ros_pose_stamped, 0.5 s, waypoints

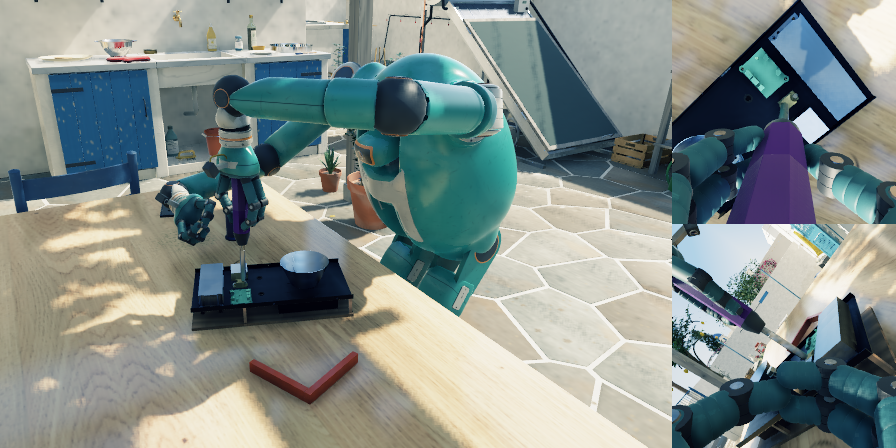R 574 -44 111, 0 100 0, 62 0 -78, 0, tips 0 -5 129, 12 4 130, -12 4 130. L 549 117 187, 1 1 -100, 43 -91 -1, 22, tips 0 19 145, 12 -21 146, -12 -20 146. Base. Camera 892 1031 590, -48 -78 -39, -86 52 1
right_pose: {position: {x: 0.5739, y: -0.0445, z: 0.1112}, orientation: {x: -0.668, y: -0.235, z: -0.232, w: 0.667}}
right_gripper: {position: 0.0000}
right_thumb: {thumb_x: 0.0000, thumb_y: -0.0048, thumb_z: 0.1285}
right_index: {index_x: 0.0115, index_y: 0.0042, index_z: 0.1296}
right_middle: {middle_x: -0.0115, middle_y: 0.0041, middle_z: 0.1299}
left_pose: {position: {x: 0.5493, y: 0.1172, z: 0.1870}, orientation: {x: -0.976, y: -0.218, z: -0.004, w: 0.005}}
left_gripper: {position: 0.0224}
left_thumb: {thumb_x: 0.0000, thumb_y: 0.0192, thumb_z: 0.1445}
left_index: {index_x: 0.0115, index_y: -0.0210, index_z: 0.1460}
left_middle: {middle_x: -0.0115, middle_y: -0.0196, middle_z: 0.1460}
base: {forward: 0.0000, left: 0.0000, turn_left: 0.000}

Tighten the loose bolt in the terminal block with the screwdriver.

right_pose: {position: {x: 0.5738, y: -0.0445, z: 0.1112}, orientation: {x: -0.667, y: -0.235, z: -0.232, w: 0.667}}
right_thumb: {thumb_x: 0.0000, thumb_y: -0.0033, thumb_z: 0.1275}
right_index: {index_x: 0.0115, index_y: 0.0026, index_z: 0.1287}
right_middle: {middle_x: -0.0115, middle_y: 0.0027, middle_z: 0.1287}
left_pose: {position: {x: 0.5480, y: 0.1179, z: 0.1787}, orientation: {x: -0.976, y: -0.218, z: -0.005, w: 0.005}}
left_gripper: {position: 0.0071}
left_thumb: {thumb_x: 0.0000, thumb_y: 0.0027, thumb_z: 0.1376}
left_index: {index_x: 0.0115, index_y: -0.0060, index_z: 0.1410}
left_middle: {middle_x: -0.0115, middle_y: -0.0076, middle_z: 0.1417}
